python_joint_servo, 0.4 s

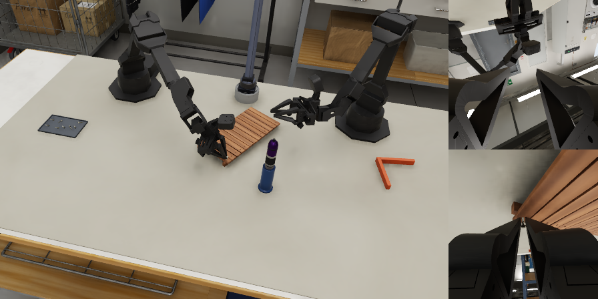R joints 44 35 81 39 44 111, 406 -8 39, -3 59 -81, -100 0 3, 6. L joints 35 0 141 138 59 10, 333 134 196, 34 -94 1, 91 33 26, 36. Camera 1261 138 887, -72 -12 -69, -21 98 4
right.servo_j([0.772, 0.617, 1.421, 0.686, 0.775, 1.935])
right.gripper.move(0.006)
left.servo_j([0.618, 0.005, 2.455, 2.416, 1.033, 0.169])
left.gripper.move(0.036)

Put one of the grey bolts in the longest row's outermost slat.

right.servo_j([0.772, 0.610, 1.414, 0.684, 0.783, 1.941])
right.gripper.move(0.002)
